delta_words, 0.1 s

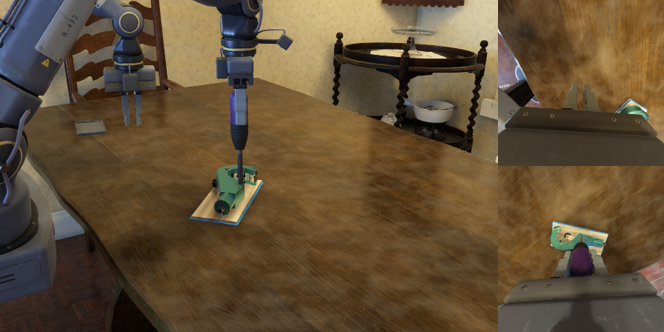R -14 323 1077, 2 100 0, 5 0 -100, 35. L -263 387 1248, 0 100 -1, 98 0 22, 13. Base. Camera 511, 0 37 93, 100 -1 0

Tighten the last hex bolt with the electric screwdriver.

R right 1 down 1 tipaway 0 close 35 L right 0
